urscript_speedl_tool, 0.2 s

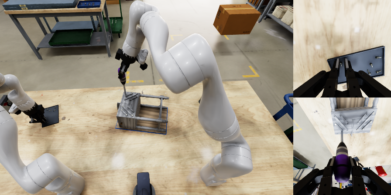R -123 499 571, -37 92 7, -19 0 -98, 33. L -644 789 472, 0 100 0, -10 0 99, 12. Camera 821, 0 77 63, 100 0 0

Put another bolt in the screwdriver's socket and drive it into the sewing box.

speedl(in_tool([0.000, 0.000, 0.000, 0.00, 0.00, 0.00]), a=5) # right
rq_move(190) # right
speedl(in_tool([-0.003, 0.020, 0.000, 0.00, 0.00, 0.79]), a=5) # left
rq_move(219) # left
